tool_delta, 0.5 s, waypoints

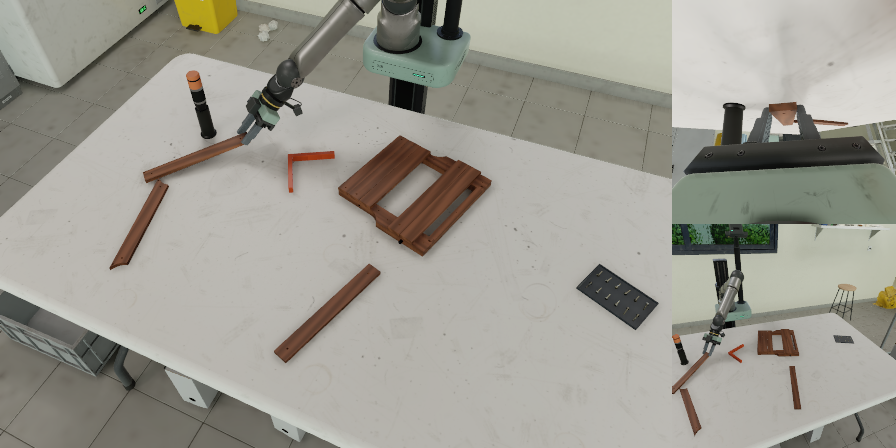R -291 1034 1178, -65 72 -26, 37 0 -93, 35. Base. Camera 1849, -2 77 63, 100 3 0

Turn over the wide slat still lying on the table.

R547581452500500500487
